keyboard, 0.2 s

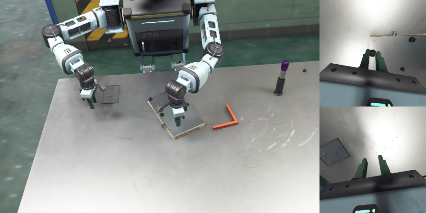R -428 1163 1200, 0 100 0, -16 0 -99, 32. L -4 1177 1058, 0 100 -1, -19 0 98, 18. Base. Camera 1287, -5 71 70, 100 8 0

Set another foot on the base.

L> a4 f11 x3
